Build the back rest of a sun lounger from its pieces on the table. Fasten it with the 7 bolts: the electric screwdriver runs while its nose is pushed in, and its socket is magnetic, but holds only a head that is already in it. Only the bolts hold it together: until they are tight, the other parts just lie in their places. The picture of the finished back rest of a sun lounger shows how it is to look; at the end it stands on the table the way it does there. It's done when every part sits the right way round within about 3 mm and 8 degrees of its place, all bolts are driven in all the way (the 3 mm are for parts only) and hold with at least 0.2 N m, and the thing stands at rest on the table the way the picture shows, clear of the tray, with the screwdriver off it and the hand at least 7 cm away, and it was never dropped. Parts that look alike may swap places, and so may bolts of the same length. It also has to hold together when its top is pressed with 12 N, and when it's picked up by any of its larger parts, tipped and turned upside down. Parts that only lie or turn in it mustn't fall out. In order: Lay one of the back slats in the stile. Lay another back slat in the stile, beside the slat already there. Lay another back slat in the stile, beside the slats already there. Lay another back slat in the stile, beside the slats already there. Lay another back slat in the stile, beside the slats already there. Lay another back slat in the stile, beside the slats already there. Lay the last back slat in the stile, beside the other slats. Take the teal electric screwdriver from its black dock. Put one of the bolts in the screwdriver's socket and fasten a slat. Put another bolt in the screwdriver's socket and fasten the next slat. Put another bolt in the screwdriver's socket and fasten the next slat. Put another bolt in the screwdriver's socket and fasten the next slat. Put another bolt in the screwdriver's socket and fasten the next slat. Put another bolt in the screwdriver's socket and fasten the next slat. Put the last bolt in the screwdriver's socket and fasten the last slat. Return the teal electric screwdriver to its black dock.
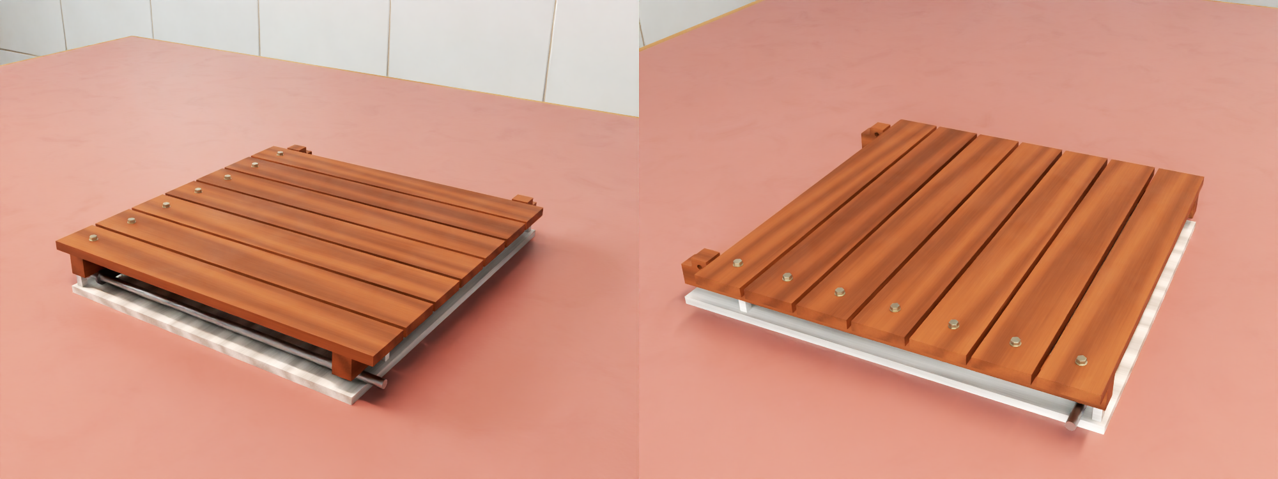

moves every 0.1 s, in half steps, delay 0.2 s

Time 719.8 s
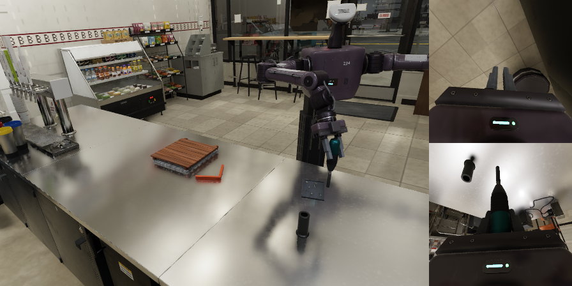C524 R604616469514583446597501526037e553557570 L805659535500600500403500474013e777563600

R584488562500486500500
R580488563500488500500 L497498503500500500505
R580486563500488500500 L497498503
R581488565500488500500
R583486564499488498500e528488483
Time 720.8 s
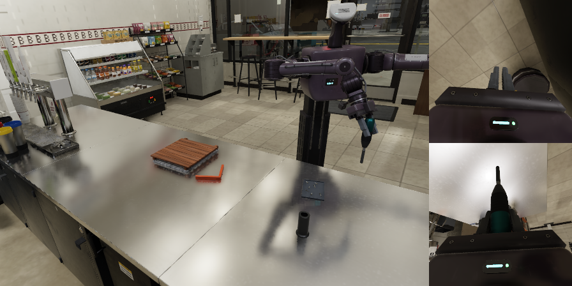C524 R651611502527582451588500548037e564553563 L805659535500600501403500474007e777563599

R551490543499492498500
R533492530499494498500
R517496517500496500500
R505496509
hold
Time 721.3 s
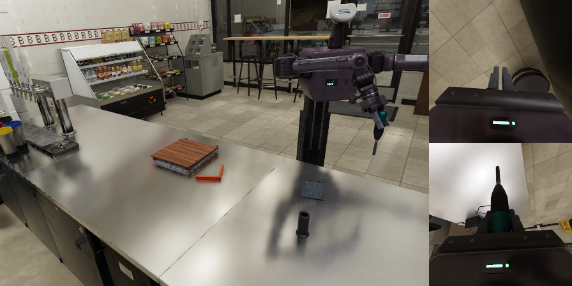C524 R667609513532582452584499555037e572551560 L805659535500600500403500474007e777563599

hold
hold
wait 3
B498497495
B494490482
B489482467
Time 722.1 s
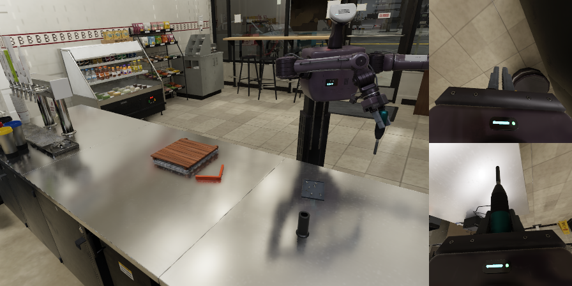C524 R665609513531582453584500554037e571551560 L803660534500600501403500475007e776563599

B483475453
B479468442
B476464435
B475463432
B475465432
